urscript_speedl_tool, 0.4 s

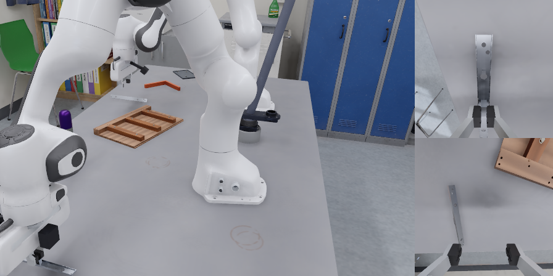R -335 526 1596, 0 100 0, -23 0 -97, 60. L -330 587 605, 0 100 -2, 29 2 96, 7. Camera 632, 2 44 90, 100 -5 0

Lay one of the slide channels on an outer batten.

speedl(in_tool([0.000, 0.000, 0.000, 0.00, 0.00, 0.00]), a=5) # right
rq_move(62) # right
speedl(in_tool([0.017, 0.066, -0.161, 0.00, 0.01, 0.02]), a=5) # left
rq_move(255) # left
